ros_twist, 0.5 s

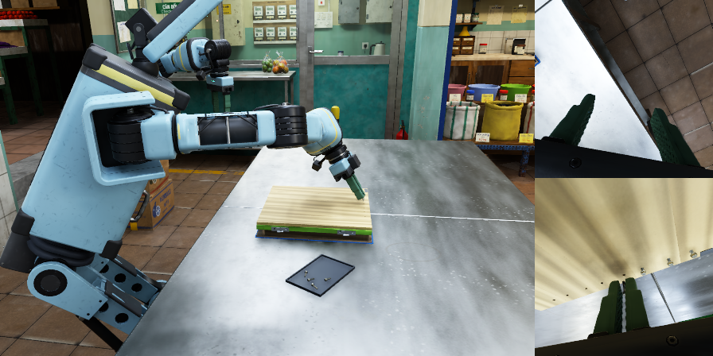R 689 -171 73, 39 -35 -85, 67 74 0, 6. L 399 302 267, 0 0 -100, -28 96 0, 66. Base. Camera 37 -1216 563, 31 89 -34, 94 -34 -3

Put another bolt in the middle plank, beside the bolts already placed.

right_twist: {linear: {x: 0.003, y: 0.001, z: -0.009}, angular: {x: 0.00, y: 0.00, z: 0.00}}
right_gripper: {position: 0.000}
left_twist: {linear: {x: 0.000, y: 0.000, z: 0.000}, angular: {x: 0.00, y: 0.00, z: 0.00}}
left_gripper: {position: 0.066}
cmd_vel: {linear: {x: 0.000, y: 0.000}, angular: {z: 0.000}}
